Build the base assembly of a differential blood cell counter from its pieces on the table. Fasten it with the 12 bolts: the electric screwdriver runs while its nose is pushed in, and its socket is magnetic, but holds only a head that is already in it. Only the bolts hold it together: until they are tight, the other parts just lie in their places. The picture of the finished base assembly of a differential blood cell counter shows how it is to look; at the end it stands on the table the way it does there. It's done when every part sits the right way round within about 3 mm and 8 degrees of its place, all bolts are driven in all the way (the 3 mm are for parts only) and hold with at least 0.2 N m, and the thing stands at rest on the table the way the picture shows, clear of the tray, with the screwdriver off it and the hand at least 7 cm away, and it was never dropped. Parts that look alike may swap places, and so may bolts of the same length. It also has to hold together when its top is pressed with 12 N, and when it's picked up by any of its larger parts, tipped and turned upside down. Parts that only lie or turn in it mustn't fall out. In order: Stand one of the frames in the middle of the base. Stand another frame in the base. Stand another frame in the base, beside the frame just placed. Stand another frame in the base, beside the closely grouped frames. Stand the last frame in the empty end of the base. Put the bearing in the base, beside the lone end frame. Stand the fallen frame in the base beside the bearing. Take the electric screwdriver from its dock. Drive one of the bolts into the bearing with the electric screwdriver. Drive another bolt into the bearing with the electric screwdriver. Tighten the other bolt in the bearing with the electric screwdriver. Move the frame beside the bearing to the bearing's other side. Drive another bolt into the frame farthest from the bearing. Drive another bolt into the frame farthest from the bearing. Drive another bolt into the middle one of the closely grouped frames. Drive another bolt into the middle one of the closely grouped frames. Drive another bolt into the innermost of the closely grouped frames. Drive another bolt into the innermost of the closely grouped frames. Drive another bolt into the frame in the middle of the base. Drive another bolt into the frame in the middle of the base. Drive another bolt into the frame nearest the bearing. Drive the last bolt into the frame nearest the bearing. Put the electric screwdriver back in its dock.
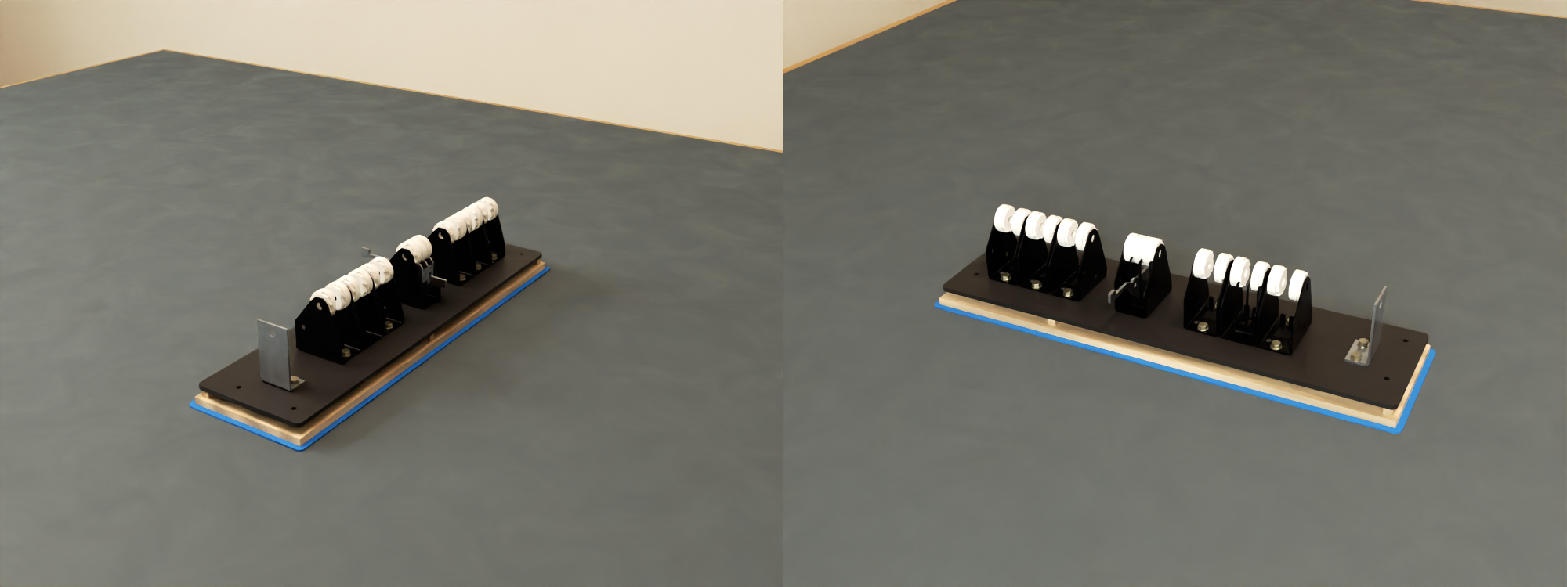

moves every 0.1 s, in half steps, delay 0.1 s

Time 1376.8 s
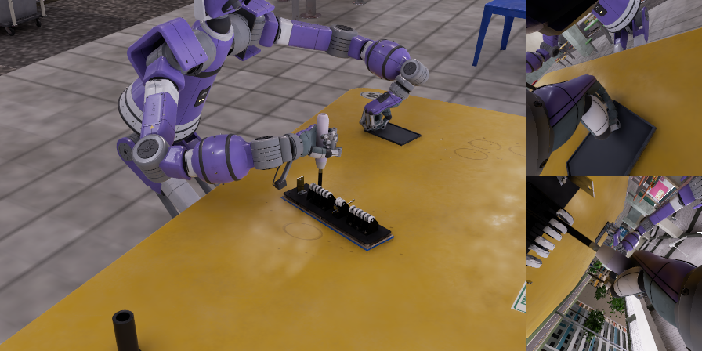C528 R546682627600507495504505600000t535565602i520540565m505539565r491537558e428685623 L579723735494600498597506523000t518459606i519446607m506455563r490457556e557666788

R502514499
R502516499
R502516499r499507495
hold
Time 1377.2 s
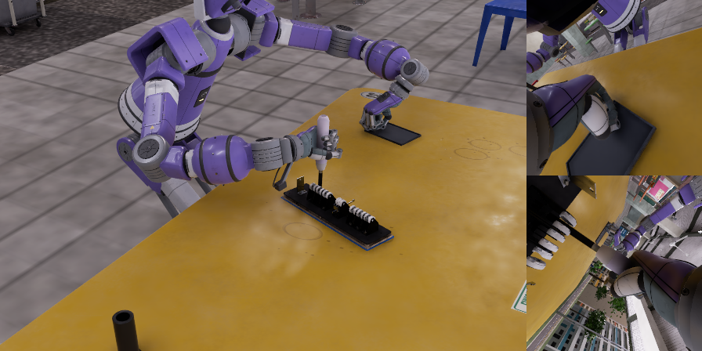C528 R546683627600508495504505600000t535565602i520540565m505539565r490537559e428686623 L579723735494600498597506523000t518459606i519446607m506455563r490457556e557666788

R500514500m501508495
R501516502
hold
hold
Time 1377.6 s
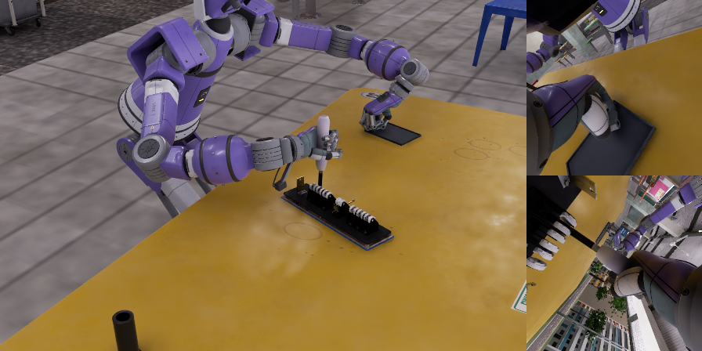C528 R546683627600508495505505600000t535565602i520540565m506539565r490537559e428685623 L579723735494600498597506523000t518459606i519446607m506455563r490457556e557666788

R500514500r499507494
hold
hold
hold
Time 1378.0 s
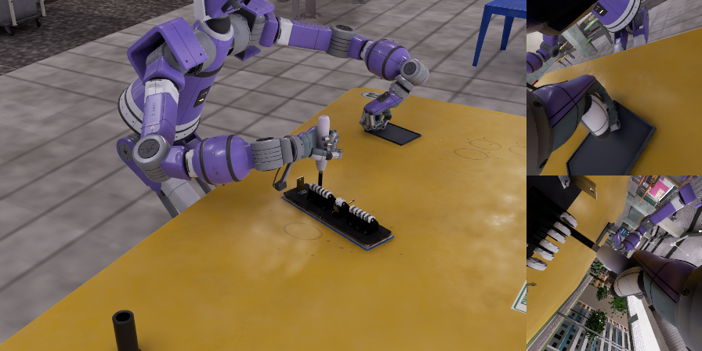C528 R546683627600508495504505600000t535565602i520540565m506539565r490537559e428685623 L579723735494600498597506523000t518459606i519446607m506455563r490457556e558666788

Ri500507493
hold
hold
hold
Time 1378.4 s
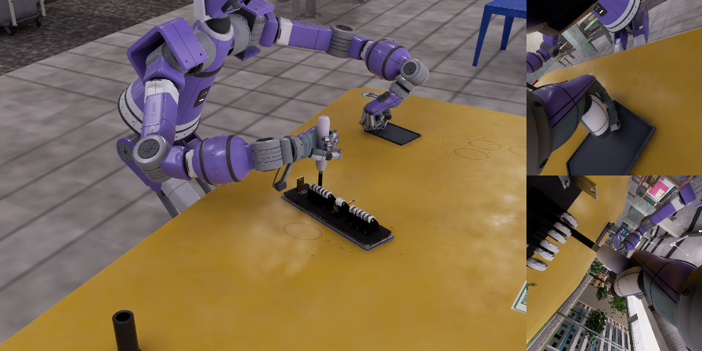C528 R546684627600508495504505600000t535565602i520540565m506539565r490537559e428685623 L579723735494600498597506523000t518459606i519446607m506455563r490457556e557666788

Rr500507494
hold
Rm500508494
hold
